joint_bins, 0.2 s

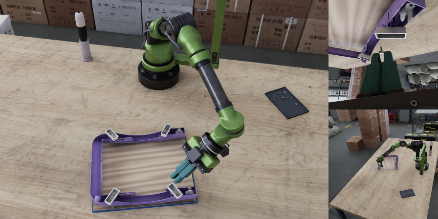R joints -25 51 13 71 -86 86 75, 539 160 103, 41 -60 -69, 68 70 -21, 6. Camera 1114 230 961, -69 -13 -71, -18 98 0

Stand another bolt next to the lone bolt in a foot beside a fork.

129 135 126 125 126 123 131 17
